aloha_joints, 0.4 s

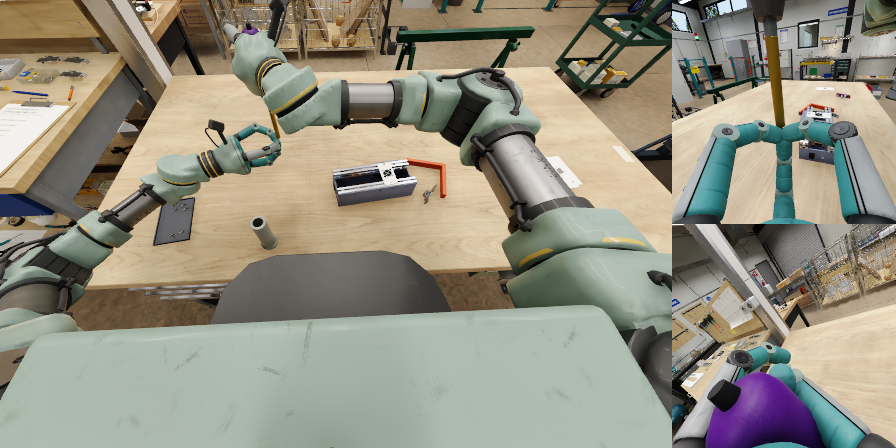R joints 85 8 -85 105 24 -78 -101, 614 159 366, 86 50 -4, 19 -40 -89, 10, tips 0 -1 137, -14 -8 56, 18 -12 84. L joints 39 51 -51 101 -38 31 -160, 546 115 193, 41 -91 1, -82 -36 45, 0, tips 0 7 132, 4 -6 133, -8 -4 132. Torso joints 318. Base. Camera 92 -1 575, 49 -3 -87, -5 -100 0
[0.687, 0.883, -0.894, 1.757, -0.672, 0.546, -2.797, 0.00, 0.000, 0.007, 0.132, 0.004, -0.006, 0.133, -0.008, -0.004, 0.132, 1.491, 0.146, -1.486, 1.829, 0.412, -1.368, -1.763, 0.07, 0.000, -0.001, 0.137, -0.014, -0.008, 0.056, 0.018, -0.012, 0.084, 0.318, 0.000, 0.000, 0.000]

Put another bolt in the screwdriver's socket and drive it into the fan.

[0.691, 0.885, -0.895, 1.760, -0.672, 0.543, -2.792, 0.00, 0.000, 0.004, 0.131, 0.002, 0.000, 0.129, -0.001, -0.003, 0.129, 1.495, 0.144, -1.478, 1.840, 0.419, -1.383, -1.758, 0.00, 0.000, 0.002, 0.135, 0.014, 0.012, 0.019, -0.021, 0.000, 0.022, 0.318, 0.000, 0.000, 0.000]
